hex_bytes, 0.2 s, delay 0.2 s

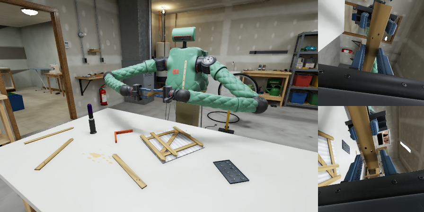R -67 242 1018, 87 0 -49, 0 -100 0, 40. L -28 243 1056, -87 1 49, -1 -100 1, 26. Base. Camera 539, 0 31 95, 100 0 0

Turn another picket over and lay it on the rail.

7F98027D0800800800A83800800800800800800FFF800800800
